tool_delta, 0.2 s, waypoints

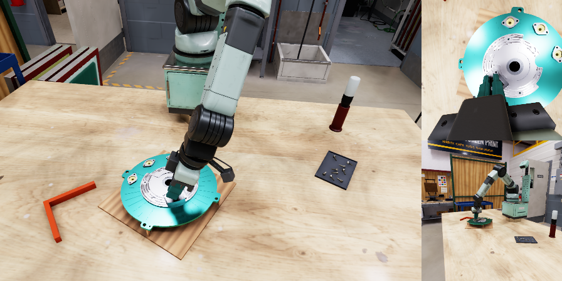R -76 515 439, -38 92 4, 7 -1 100, 8. Camera 600, 2 62 78, 100 -3 0

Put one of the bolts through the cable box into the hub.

R499500503500500500492
